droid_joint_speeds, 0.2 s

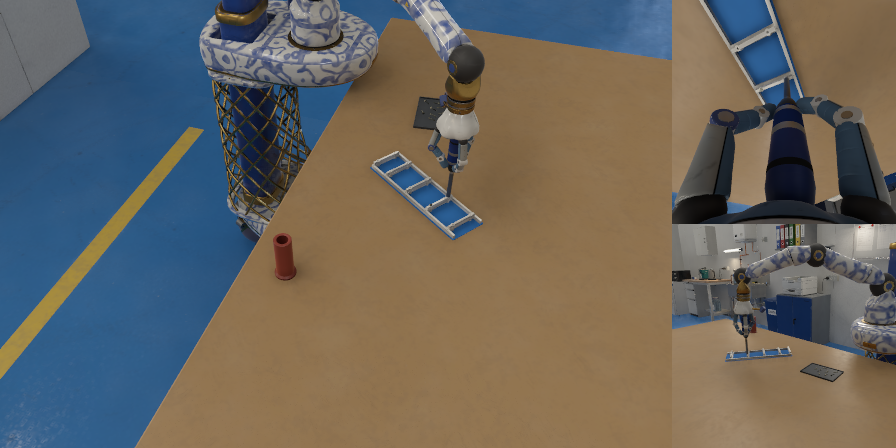R joints 38 60 -4 50 2 67 -42, 546 -413 127, 2 -5 -100, 100 3 2, 20, tips 0 -16 145, 24 11 145, -8 8 144. Torso joints 518. Base. Camera 671 -1555 1056, -24 67 -71, 94 33 -1

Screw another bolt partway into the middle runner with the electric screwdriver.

[0.00, 0.00, 0.00, 0.00, 0.00, 0.00, 0.00, 0.87, 0.000, 0.000, 0.000, 0.000, 0.000, 0.000, 0.000, 0.000, 0.000, 0.000, 0.000, 0.000, 0.00]
